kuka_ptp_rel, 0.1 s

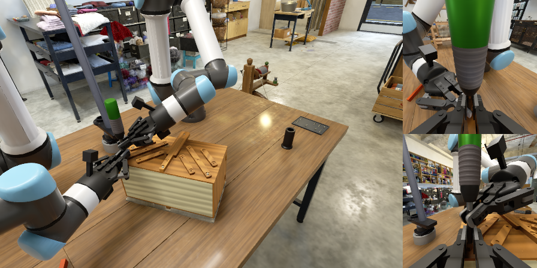R joints -6 12 125 46 32 0, 322 -107 193, -44 90 0, 90 44 0, 9. L joints 24 6 125 132 26 91, 320 -81 229, -36 -83 -43, -92 40 0, 9. Camera 854 -306 619, -58 58 -57, 72 70 -3

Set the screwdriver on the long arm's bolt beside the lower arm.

R: PTP_REL {A1 -0.22, A2 -0.59, A3 0.45, A4 0.18, A5 -0.41, A6 0.10}
R: GRIP(0.2)
L: PTP_REL {A1 -0.01, A2 0.00, A3 -0.37, A4 -1.27, A5 -0.05, A6 -1.19}
L: GRIP(0.3)
